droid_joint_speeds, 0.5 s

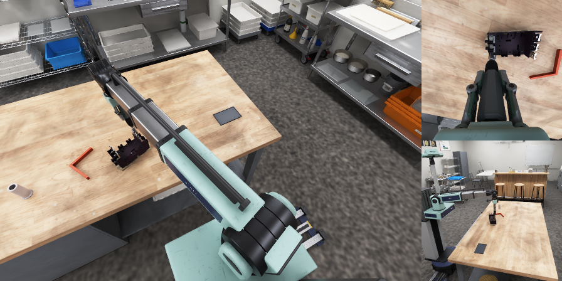R joints -18 94 133 133 -1 -94 -3, 741 213 235, 0 -2 -100, -36 93 -2, 29. Torso joints 680. Base. Camera 20 138 899, 52 -25 -82, -44 -90 0

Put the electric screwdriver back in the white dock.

[0.00, 0.10, 0.004, 0.004, 0.00, -0.10, 0.00, 1.00, 0.000, 0.000, 0.000, 0.000]
